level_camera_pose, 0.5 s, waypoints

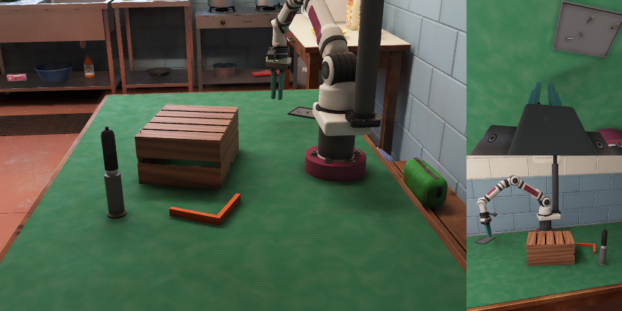R 146 528 1808, -5 99 -10, 88 -1 -48, 15. Camera 1376, -1 39 92, 100 2 0
R537632702495599490588499452015

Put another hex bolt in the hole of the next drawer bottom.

R544635708499600498549499413015
